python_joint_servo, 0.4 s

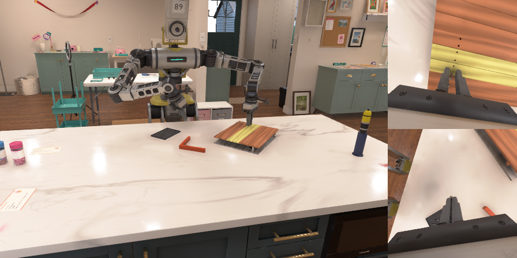R joints 52 29 -65 109 -102 83 -45, 345 0 96, -18 43 -88, 90 43 3, 2. L joints 62 71 -78 103 -102 78 -104, 403 362 57, 0 0 -100, 69 -73 0, 15. Torso joints 387. Base. Camera 1789 -300 559, -91 22 -34, 23 97 2
right.servo_j([0.906, 0.500, -1.137, 1.909, -1.773, 1.450, -0.788])
right.gripper.move(0.002)
left.servo_j([1.088, 1.235, -1.365, 1.794, -1.780, 1.360, -1.816])
left.gripper.move(0.015)
torso.move(0.387)
base.move(0.000, 0.000, 0.000)

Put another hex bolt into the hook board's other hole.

right.servo_j([0.706, 0.296, -0.990, 1.566, -1.469, 1.181, -1.150])
right.gripper.move(0.000)
left.servo_j([1.140, 1.231, -1.332, 1.887, -1.757, 1.451, -1.784])
